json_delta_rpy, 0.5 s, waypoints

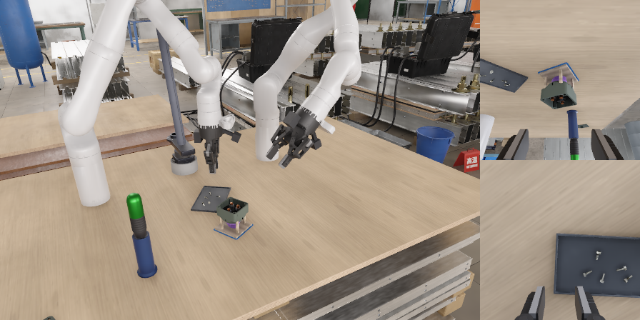R 197 43 95, 0 0 -100, 83 -56 0, 30. L 425 152 187, 1 -71 -71, 100 1 0, 60. Camera 1184 -330 605, -82 39 -43, 45 89 -3

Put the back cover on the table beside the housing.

{"right": {"position": {"x": 47.8, "y": -67.2, "z": 93.8}, "rotation": {"roll": -0.2, "pitch": 0.0, "yaw": 8.4}}, "left": {"position": {"x": -0.1, "y": 0.0, "z": 0.1}, "rotation": {"roll": 0.1, "pitch": 0.0, "yaw": 0.0}}}
